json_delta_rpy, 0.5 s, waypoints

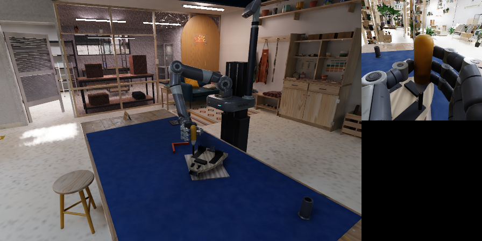R 514 260 210, 35 94 3, 94 -35 -1, 28, tips 0 -25 174, 30 26 177, 0 26 178, -30 26 178. Base. Camera 1134 1188 690, -47 -82 -33, -86 50 -2

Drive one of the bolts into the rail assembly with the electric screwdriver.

{"arm": {"position": {"x": 0.0, "y": 0.0, "z": -4.0}, "rotation": {"roll": -0.5, "pitch": 0.0, "yaw": -0.5}, "grip": 0.09, "thumb": {"thumb_x": 0.0, "thumb_y": 22.4, "thumb_z": -8.9}, "index": {"index_x": 0.0, "index_y": -13.8, "index_z": -4.7}, "middle": {"middle_x": 0.0, "middle_y": -11.1, "middle_z": -3.1}, "ring": {"ring_x": 0.0, "ring_y": -12.4, "ring_z": -4.1}}}
